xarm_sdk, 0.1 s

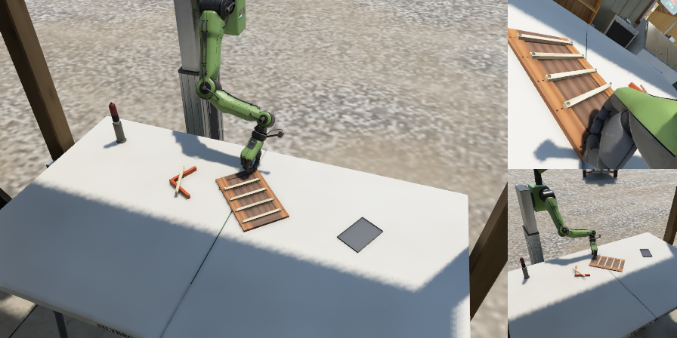R 358 -529 17, 0 -1 -100, -37 -93 1, 0, tips 17 37 107, 19 56 108, 7 44 74, -10 40 66. Base. Camera 821 -1827 1197, -25 72 -65, 95 33 -1
arm.set_servo_cartesian([357.9, -528.7, 16.5, 179.2, -0.1, -21.5])
arm.set_gripper_position(0)
arm.move_thumb(17.1, 37.2, 106.6)
arm.move_index(18.6, 56.3, 107.9)
arm.move_middle(6.7, 44.0, 74.4)
arm.move_ring(-10.3, 40.3, 65.9)
base.move(0.0, 0.0, 0.0)

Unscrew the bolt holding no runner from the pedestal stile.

arm.set_servo_cartesian([357.8, -528.8, 16.6, 179.4, -0.1, -21.5])
arm.move_thumb(17.1, 35.2, 106.6)
arm.move_index(18.6, 54.5, 107.6)
arm.move_middle(6.6, 44.0, 74.4)
arm.move_ring(-10.3, 40.3, 65.8)
